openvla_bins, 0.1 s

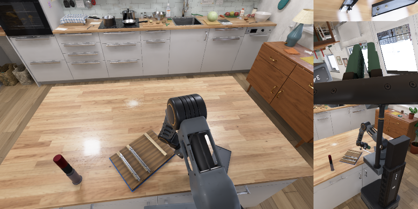R 199 263 788, 80 60 11, 44 -69 57, 10. Base. Camera 829, 0 -73 -68

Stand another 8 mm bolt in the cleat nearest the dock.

142 130 138 122 127 129 28 128 128 128
